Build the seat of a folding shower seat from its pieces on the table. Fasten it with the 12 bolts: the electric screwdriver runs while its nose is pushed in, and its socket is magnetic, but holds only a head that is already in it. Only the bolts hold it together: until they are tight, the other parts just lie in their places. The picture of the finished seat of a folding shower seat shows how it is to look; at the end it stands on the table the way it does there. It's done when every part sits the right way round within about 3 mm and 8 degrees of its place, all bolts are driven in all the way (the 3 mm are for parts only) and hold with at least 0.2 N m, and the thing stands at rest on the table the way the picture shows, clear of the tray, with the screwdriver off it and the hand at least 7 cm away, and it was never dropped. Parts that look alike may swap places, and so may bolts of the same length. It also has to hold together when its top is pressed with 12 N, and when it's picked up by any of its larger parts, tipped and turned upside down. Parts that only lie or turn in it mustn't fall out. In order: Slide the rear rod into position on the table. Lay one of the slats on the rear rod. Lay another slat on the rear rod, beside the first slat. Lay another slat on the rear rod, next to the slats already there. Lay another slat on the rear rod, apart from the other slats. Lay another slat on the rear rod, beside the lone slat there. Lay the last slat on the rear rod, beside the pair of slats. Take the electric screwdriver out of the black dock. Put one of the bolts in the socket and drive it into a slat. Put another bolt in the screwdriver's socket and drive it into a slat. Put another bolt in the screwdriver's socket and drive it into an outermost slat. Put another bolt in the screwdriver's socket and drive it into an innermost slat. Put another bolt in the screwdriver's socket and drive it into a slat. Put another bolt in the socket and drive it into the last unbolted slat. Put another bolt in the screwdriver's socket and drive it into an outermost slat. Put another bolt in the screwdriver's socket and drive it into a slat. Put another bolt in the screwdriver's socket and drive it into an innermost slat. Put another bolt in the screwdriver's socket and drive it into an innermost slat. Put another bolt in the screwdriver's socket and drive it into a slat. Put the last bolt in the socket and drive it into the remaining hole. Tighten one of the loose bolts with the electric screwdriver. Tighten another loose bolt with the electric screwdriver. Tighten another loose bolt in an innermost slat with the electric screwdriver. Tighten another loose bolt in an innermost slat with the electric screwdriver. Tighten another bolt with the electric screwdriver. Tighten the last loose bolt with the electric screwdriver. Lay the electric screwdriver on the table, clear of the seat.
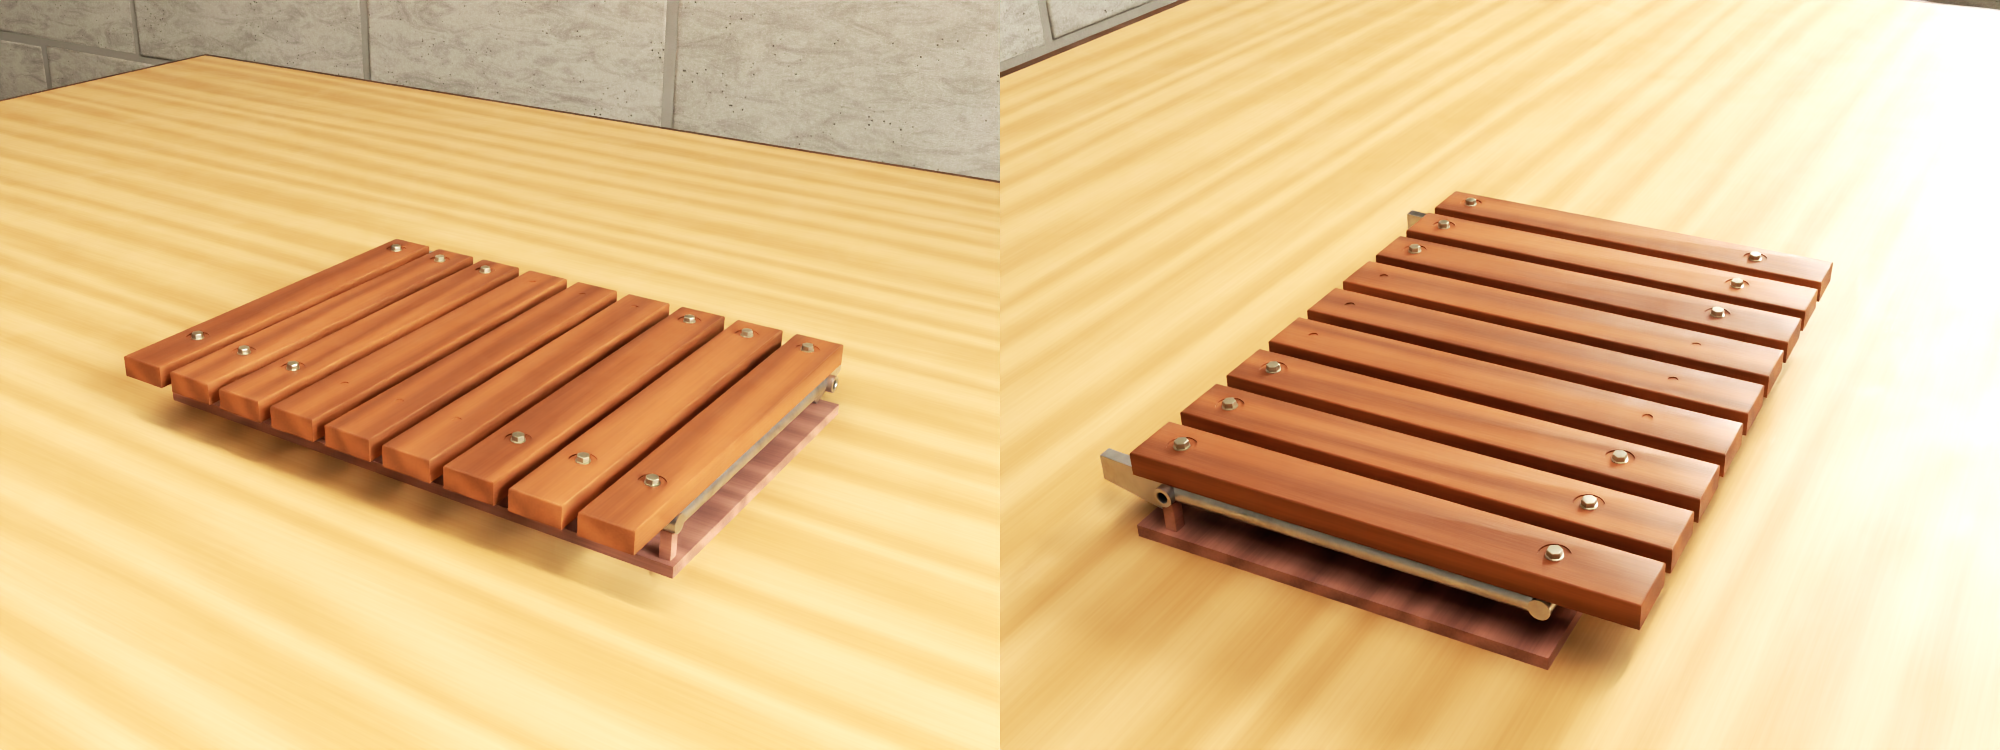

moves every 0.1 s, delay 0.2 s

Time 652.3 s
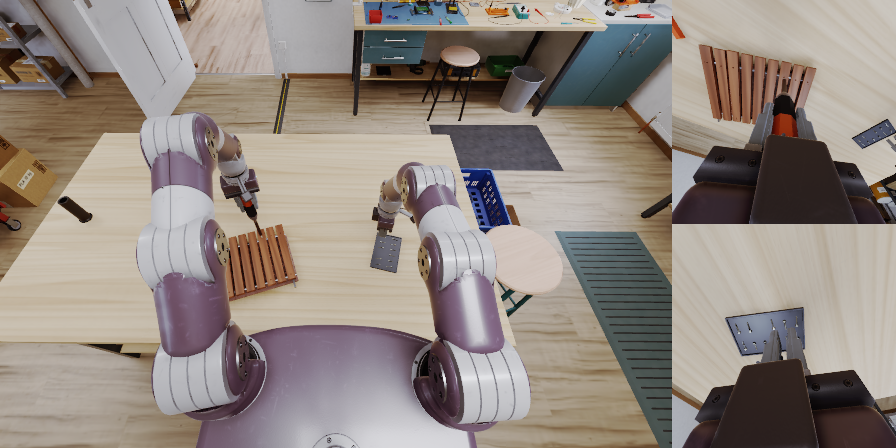C556 R541718383499600500519500598012e543607339 L432679383500600498595500531031e441574332

R500504499
hold
R500499499500500500500
hold
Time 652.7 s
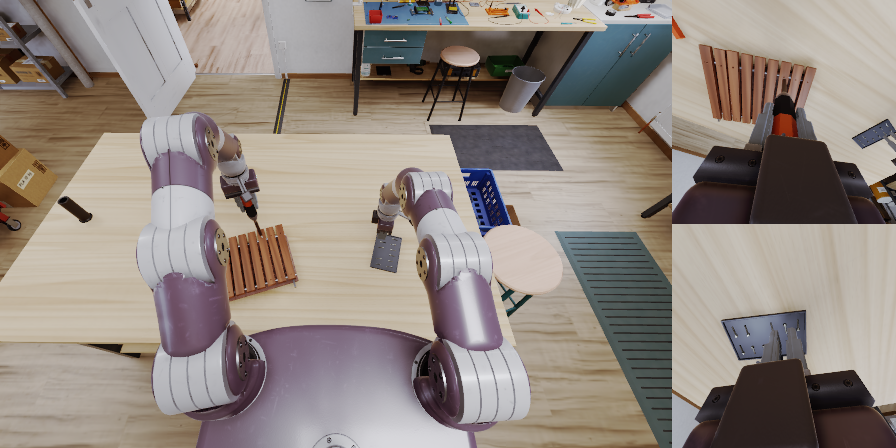C556 R541721383500600500519500598012e543609339 L432679383500600498595500531031e441574332

hold
hold
hold
hold
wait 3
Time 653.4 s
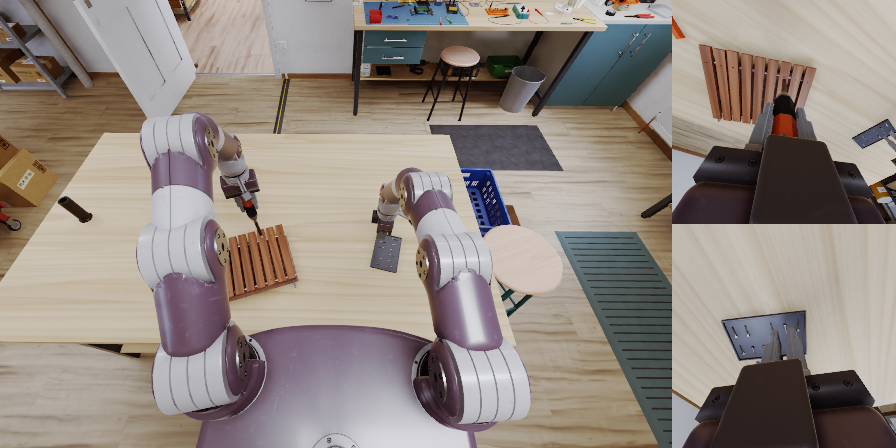C556 R541721383500600500519500598012e543610339 L432679383500600498595500531031e441574332

hold
hold
hold
hold
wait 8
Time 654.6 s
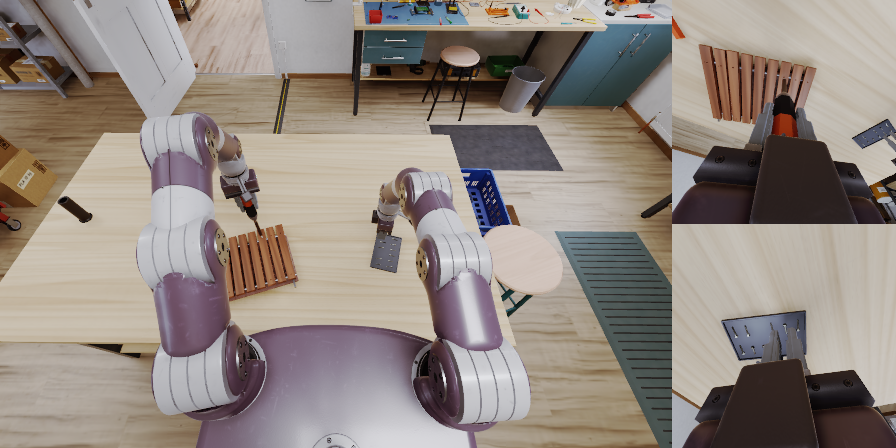C556 R541721383500600500519500598012e543610339 L432679383500600498595500531031e441574332

hold
hold
hold
hold
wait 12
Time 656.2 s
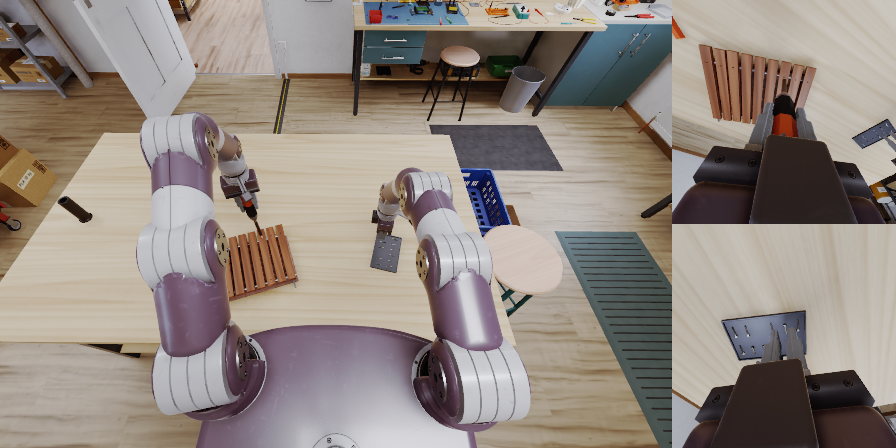C556 R541721383500600500519500598012e543610339 L432679383500600498595500531031e441574332

hold
hold
hold
hold
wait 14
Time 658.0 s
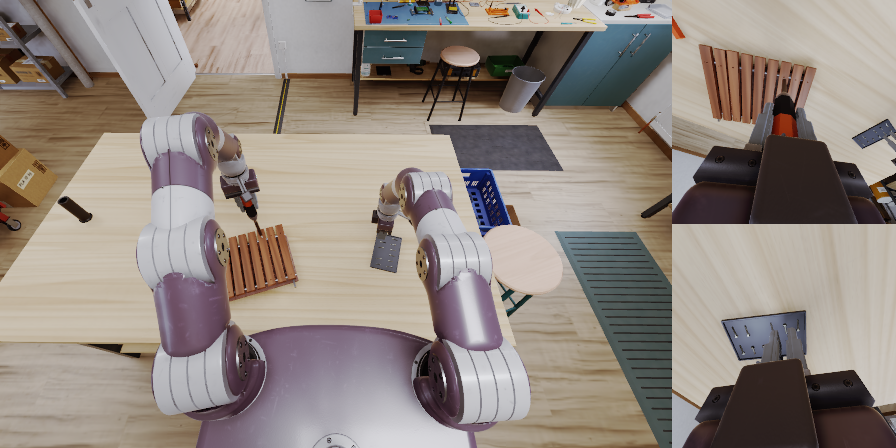C556 R541721383500600500519500598012e543610339 L432679383500600498595500531031e441574332

hold
hold
hold
hold
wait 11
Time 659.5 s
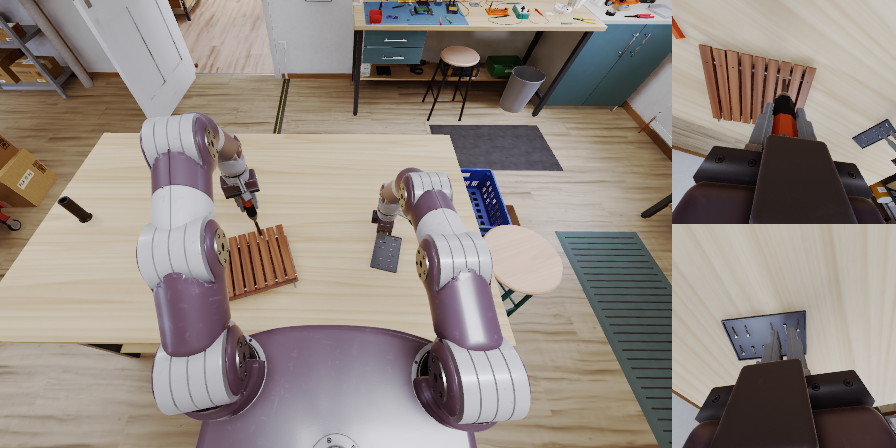C556 R541721383500600500519500598012e543610339 L432679383500600498595500531031e441574332

hold
hold
hold
hold
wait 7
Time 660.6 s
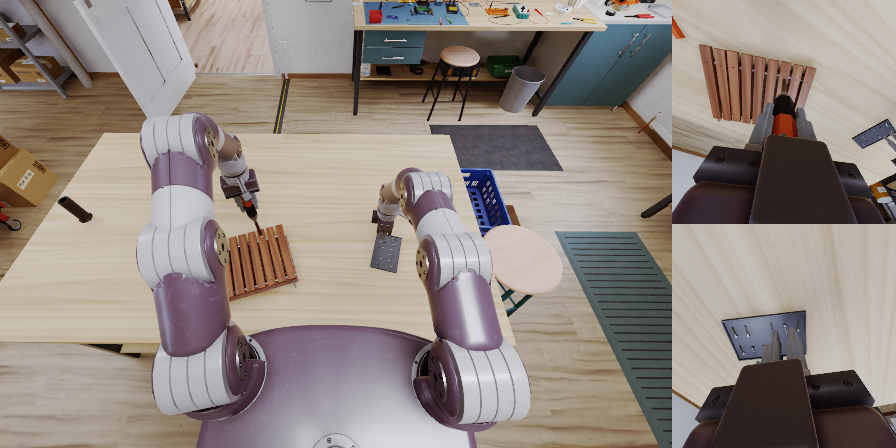C556 R541721383500600500519500598012e543610339 L432679383500600498595500531031e441574332

hold
hold
hold
hold
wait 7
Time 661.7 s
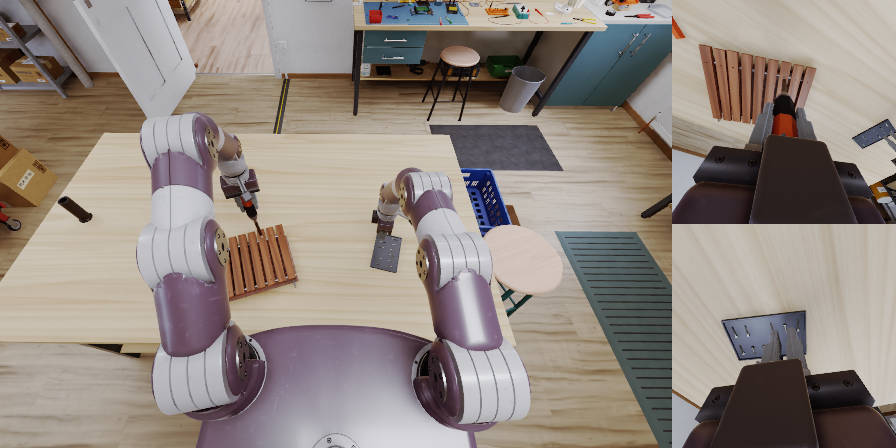C556 R541721383500600500519500598012e543610339 L432679383500600498595500531031e441574332

hold
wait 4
L500497500
L500497502
L499497502
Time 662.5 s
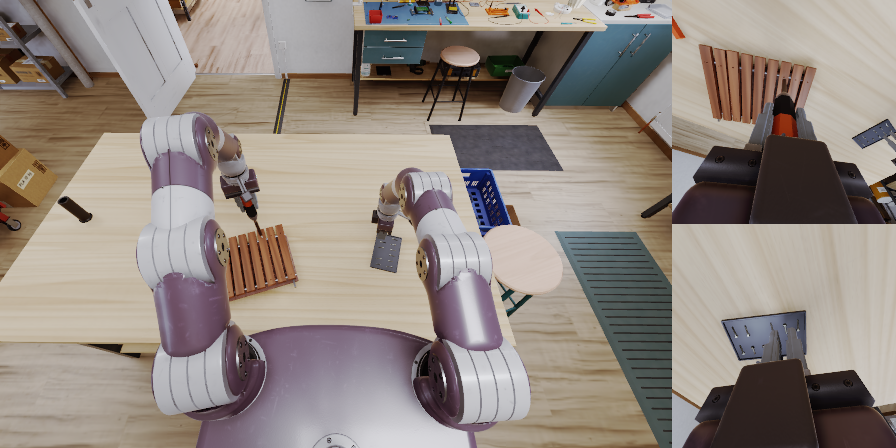C556 R541721383500600500519500598012e543610339 L432678384500600498595500531031e441575332

hold
hold
L501498499
hold
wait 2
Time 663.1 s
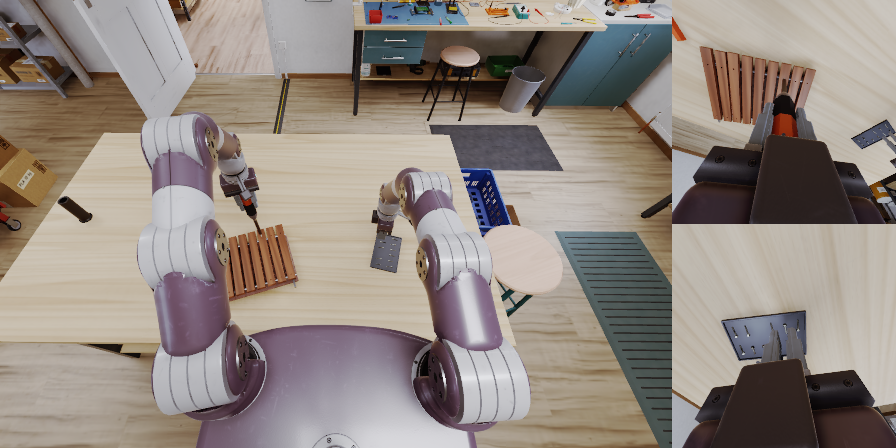C556 R541721383500600500519500598012e543610339 L432678384500600498595500531031e441575333

hold
hold
hold
hold
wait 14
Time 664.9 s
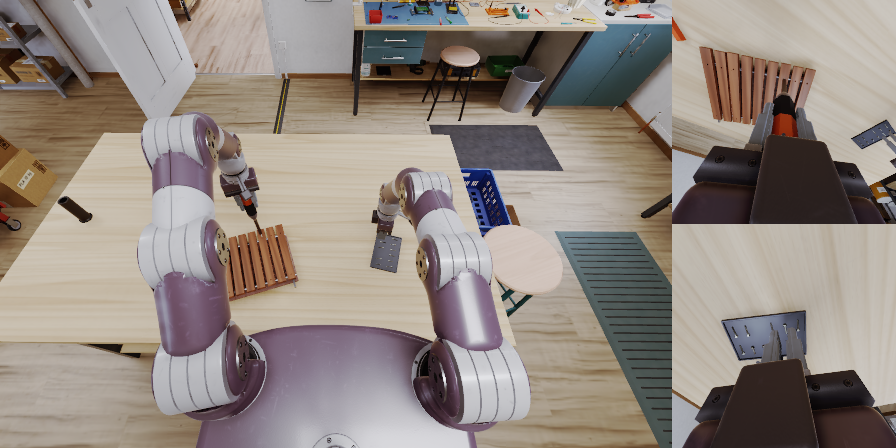C556 R541721383500600500519500598012e543610339 L432678385500600498595500531031e441575333

hold
hold
hold
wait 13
L500500498
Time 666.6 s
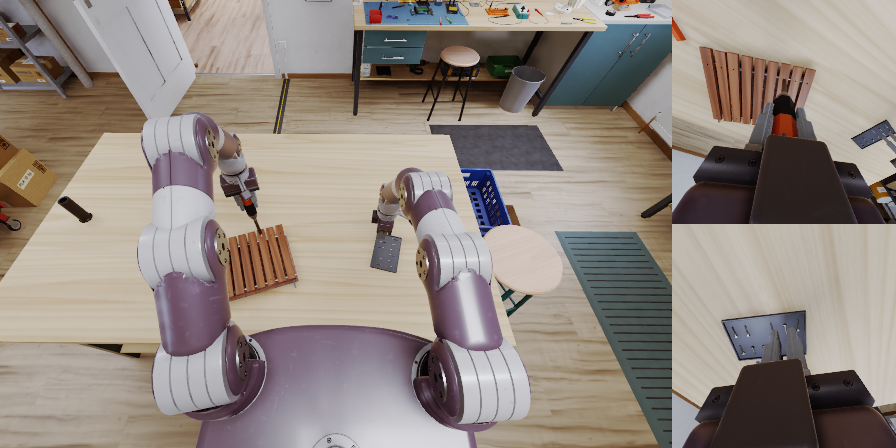C556 R541721383500600500519500598012e543610339 L432678385500600498595500531031e441575333

L501501498
L501502497
L501502497
L500501498
L500501499
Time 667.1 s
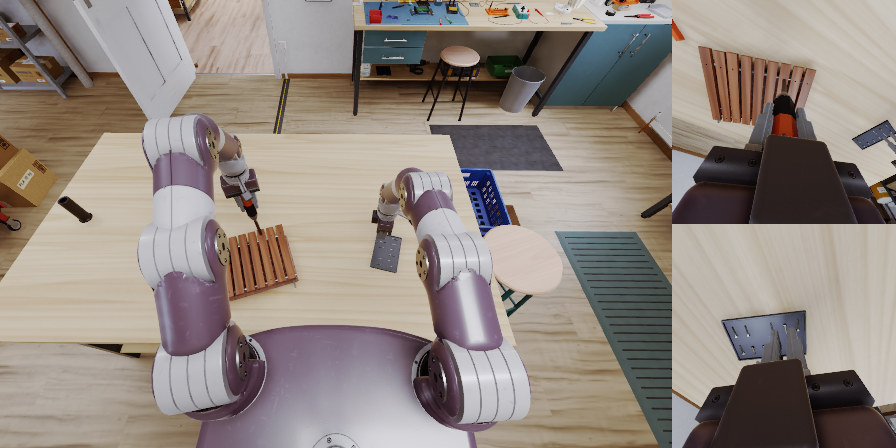C556 R541721383500600500519500598012e543610339 L432680384500600498595500531031e440576333

L500502499
L500498499
hold
hold
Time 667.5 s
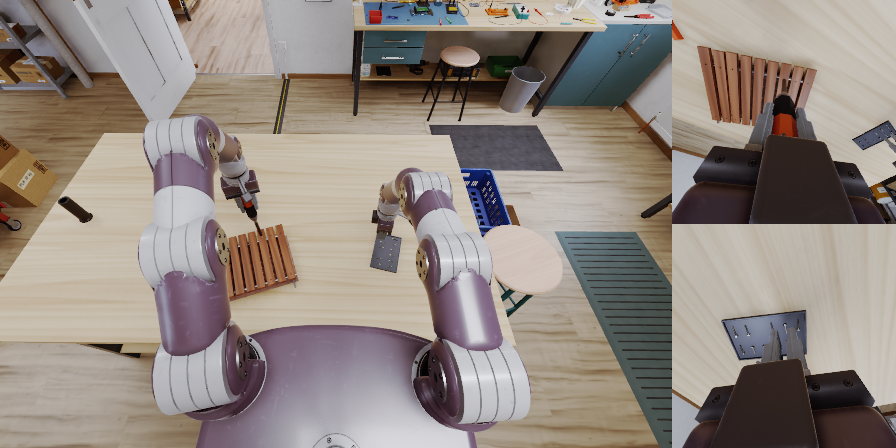C556 R541721384500600500519500598012e543610339 L432680384500600498595500531031e440576333

hold
hold
hold
hold
hold
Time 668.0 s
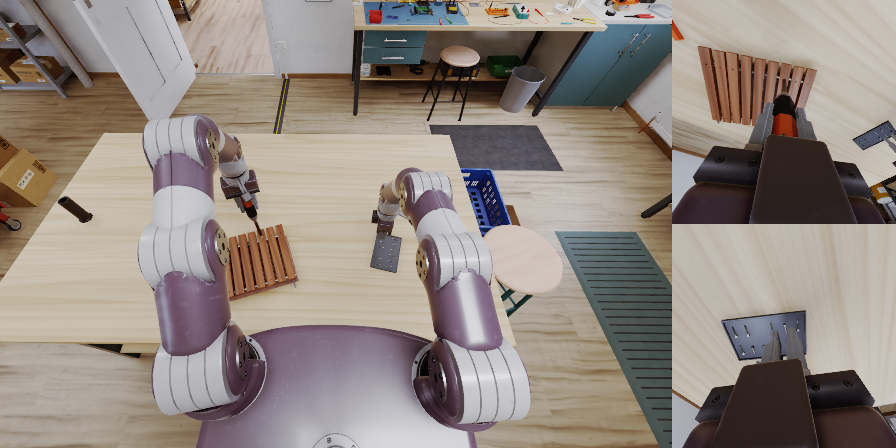C556 R541721383500600500519500598012e543610339 L432680384500600498595500531031e440576333

hold
hold
hold
hold
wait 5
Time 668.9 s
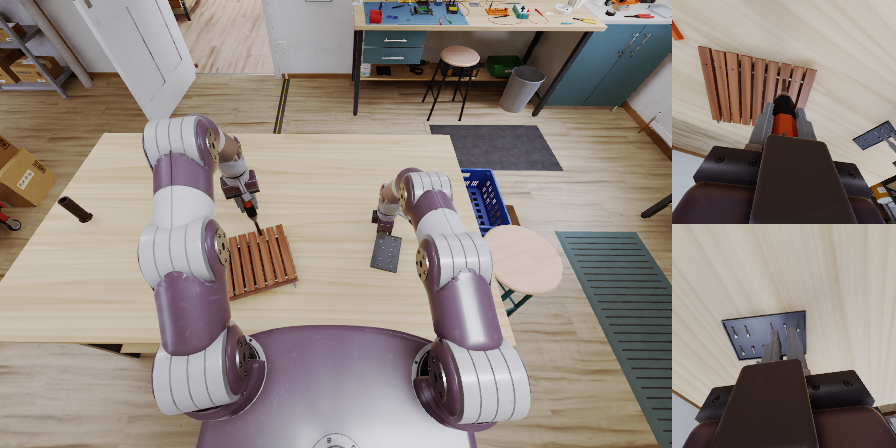C556 R541721383500600500519500598012e543610339 L432680384500600498595500531031e440576333

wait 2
L501499498
L500500498
L500501498
L500498499
hold
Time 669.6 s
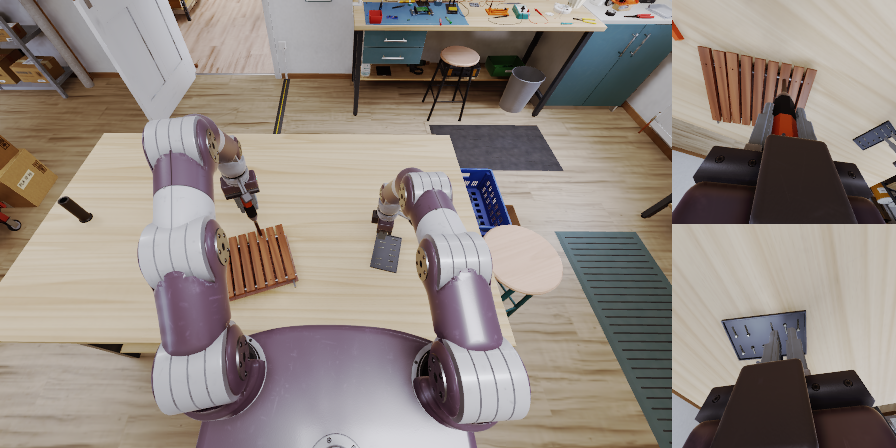C556 R541721383500600500519500598012e543610339 L432680384500600499595500531031e440576333

hold
hold
hold
hold
